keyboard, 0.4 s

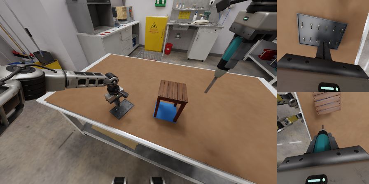R 287 135 281, 0 100 0, 28 0 96, 34. L -140 499 391, 2 100 -1, -67 0 -74, 2. Base. Head 0 44. Camera 533, 0 70 72, 100 0 0

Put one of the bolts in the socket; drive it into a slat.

R> x33 L> d32 r32 s6 k6 q3 l10 x1
